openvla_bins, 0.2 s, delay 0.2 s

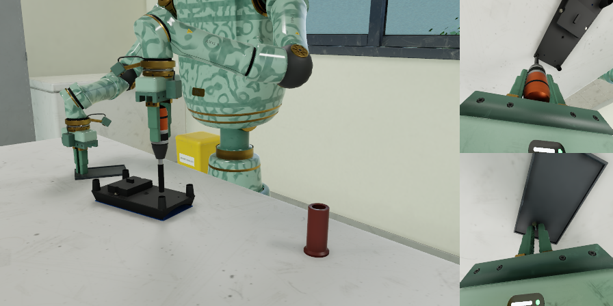R -434 48 1309, -1 97 26, 79 16 -60, 10. L -146 -40 937, -1 97 25, 32 -23 92, 36. Base. Camera 395, 0 -97 -25

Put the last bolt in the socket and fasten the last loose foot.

128 128 128 128 128 128 1 128 128 129 128 128 128 62 128 128 128
